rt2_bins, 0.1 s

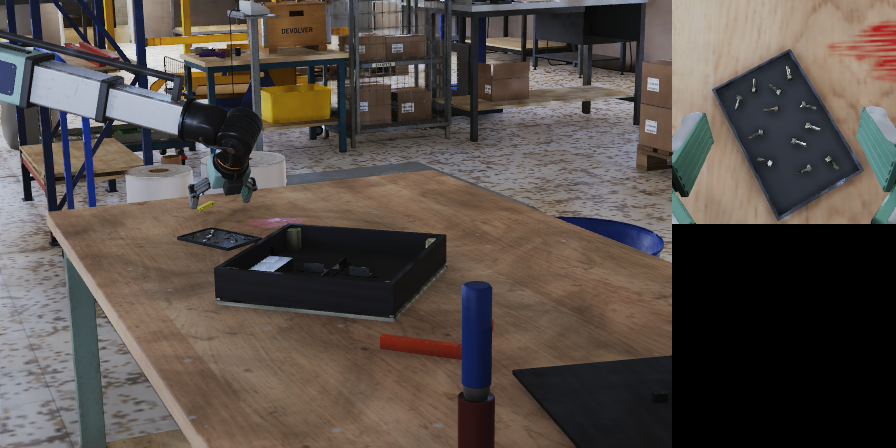R 624 -229 82, 0 71 -71, 100 0 0, 96. Base. Camera 23 -2330 583, 36 90 -25, 92 -38 -2

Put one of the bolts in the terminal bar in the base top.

0 128 128 127 128 128 127 0 128 128 128
